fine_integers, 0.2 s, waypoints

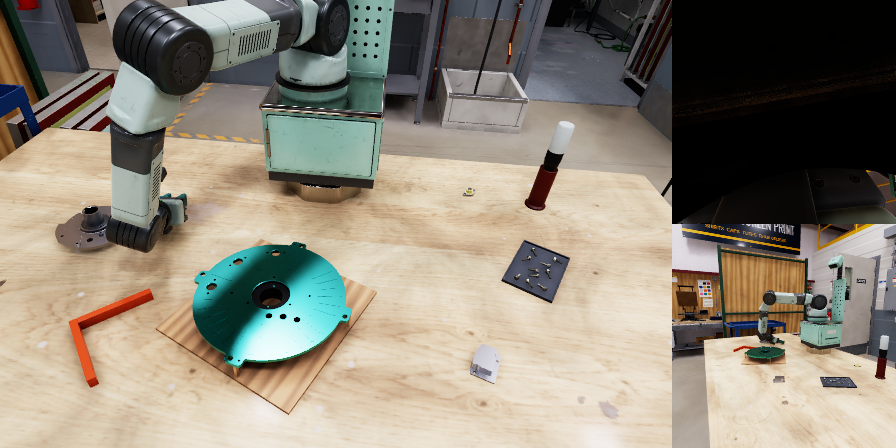R 163 -323 23, -92 -12 -38, 13 -99 0, 23. Camera 916 107 600, -78 -6 -62, -11 99 3
16296,-32327,2254,25489,1691,-17010,2331

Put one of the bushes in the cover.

16298,-32328,2254,25488,1690,-17011,0
